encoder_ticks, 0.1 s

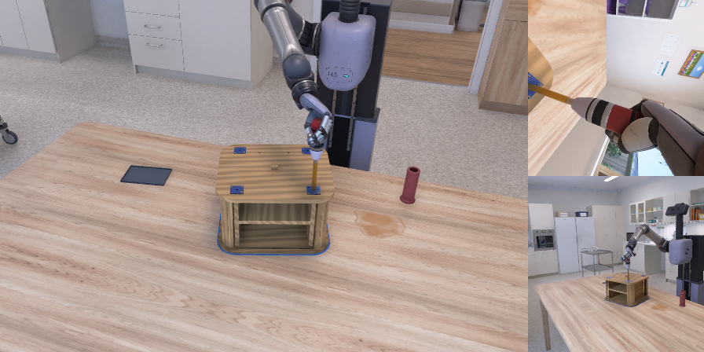R joints 132 9 35 79 -25 -4 -70, 668 41 346, 76 -9 -64, 17 98 6, 0, tips 11 41 101, 17 40 102, 2 39 102, -10 40 102. Torso joints 779. Base. Camera 1632 247 912, -79 -26 -56, -32 95 1
3554,2154,2450,2951,1760,1997,1255,0,11,41,101,17,40,102,2,39,102,-10,40,102,779,0,0,2048

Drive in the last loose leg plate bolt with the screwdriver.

3550,2154,2449,2952,1759,2000,1255,0,25,67,84,16,18,88,5,33,99,-10,40,102,779,0,0,2048
